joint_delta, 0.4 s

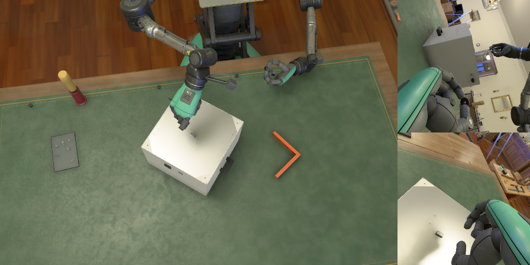R joints 110 39 -79 77 56 -96 70, 664 -262 280, 1 0 -100, 78 -63 1, 13, tips 18 27 106, 17 66 108, 6 43 75, -10 40 66, -21 39 59. L joints 9 27 -13 105 126 -55 22, 437 51 142, -32 -86 40, -89 42 20, 2, tips 17 -34 106, 18 -60 107, 7 -44 68, -10 -41 61, -21 -40 55. Torso joints 185. Base. Camera 1100 -295 1296, -36 5 -93, 14 99 0

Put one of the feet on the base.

R500500500500500500500499t500500500i500500500m500500500r500500499l500500499 L489500506505508506512498t500499500i500501499m500500501r500500501l500500501 B500500500
